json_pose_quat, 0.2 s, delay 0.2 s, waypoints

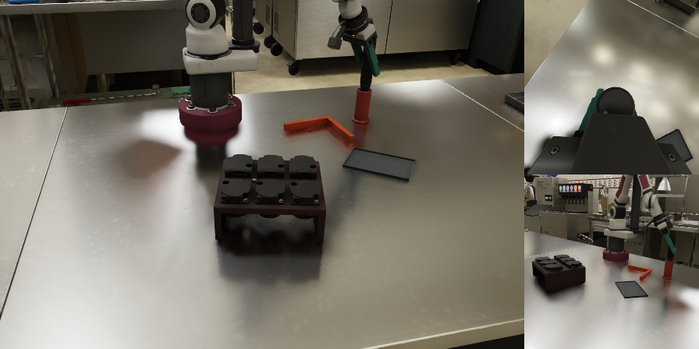R 91 408 142, -20 46 -87, 91 41 1, 30. Camera 1201 -133 531, -84 19 -51, 22 98 1
{"arm": {"position": [0.091, 0.408, 0.142], "rotation": [0.215, -0.522, -0.813, -0.144], "gripper": 0.030}}

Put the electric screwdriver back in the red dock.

{"arm": {"position": [0.091, 0.408, 0.134], "rotation": [0.214, -0.527, -0.810, -0.143], "gripper": 0.001}}
